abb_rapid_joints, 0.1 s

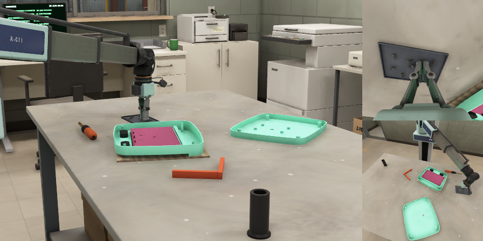R joints -42 80 237 237 -1 -80 -155, 728 615 18, 0 0 -100, 30 -95 0, 2. Torso joints 675. Base. Camera 56 -1239 473, 40 89 -23, 91 -41 -1
MoveAbsJ [-42.4,80.1,237.3,237.3,-0.8,-80.2,-155.0], vmax, fine, tool0;
g_MoveTo 1.9;
Set_torso [675.0];
Set_base [0.0,0.0,0.0];

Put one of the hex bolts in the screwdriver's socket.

MoveAbsJ [-42.4,80.5,236.8,236.8,-0.8,-80.6,-155.0], vmax, fine, tool0;
g_MoveTo 0.0;
Set_base [0.0,-0.1,0.0];
